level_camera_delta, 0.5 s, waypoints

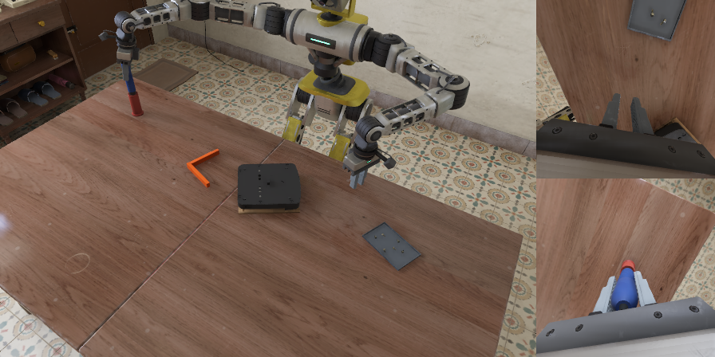R -536 808 1388, -21 98 -2, -6 1 100, 30. L 289 891 892, 0 100 0, -82 0 -57, 20. Base. Camera 1748, 1 70 71, 100 -1 0

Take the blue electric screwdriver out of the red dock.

R500418500500500500470 L500500500500500500499 B500500500
